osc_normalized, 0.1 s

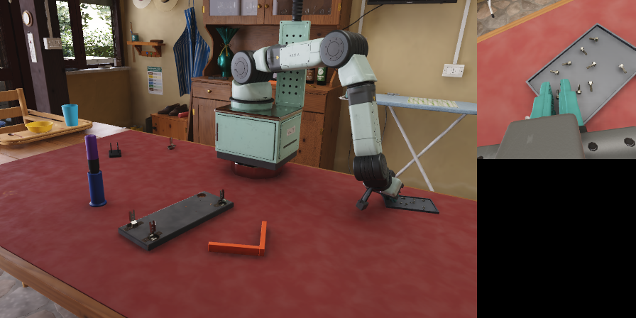R 16 487 782, -75 23 -62, 29 96 0, 12. Camera 1125 572 1240, -82 -47 -33, -51 86 2

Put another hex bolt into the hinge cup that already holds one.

[0.000, 0.000, 0.000, 0.000, 0.000, 0.000, 1.00]
